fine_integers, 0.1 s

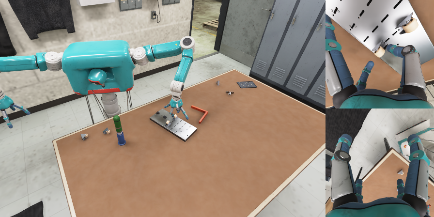R 420 -416 253, -1 0 -100, -32 95 0, 126, tips 0 -73 123, 72 0 123, 0 72 123, -72 0 123. L 314 476 70, 2 0 -100, 65 -76 1, 42, tips 0 28 124, 96 0 108, 0 -28 123, -92 0 112. Base. Camera 1215 259 895, -76 11 -65, 14 99 0
41962,-41647,25312,5145,-30934,56,12610,0,-7258,12321,7245,0,12325,0,7239,12327,-7243,0,12326,31388,47559,6993,29407,10912,297,4198,0,2769,12372,9605,0,10846,0,-2769,12344,-9208,0,11216,0,0,0

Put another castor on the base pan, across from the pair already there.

41975,-41637,25308,5146,-30932,55,12610,0,-7253,12323,7235,0,12329,0,7235,12329,-7235,0,12329,31435,47553,8468,29413,10901,267,4214,0,2779,12371,9620,0,10830,0,-2780,12339,-9483,0,10945,0,0,3
